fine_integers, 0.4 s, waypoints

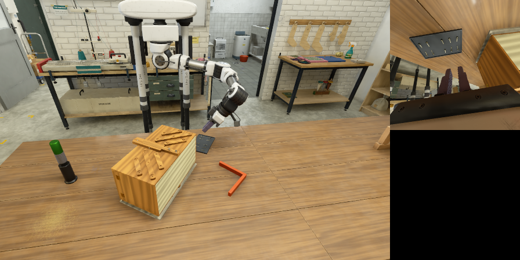R 692 180 882, -22 -54 -81, 91 -41 2, 15. Base. Camera 1471 -6 1380, -83 14 -54, 16 99 2
69194,17957,88184,22650,14613,-7105,1517,0,0,0

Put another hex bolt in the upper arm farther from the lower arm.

67446,19990,79076,21025,13862,-9404,1517,1,24,0
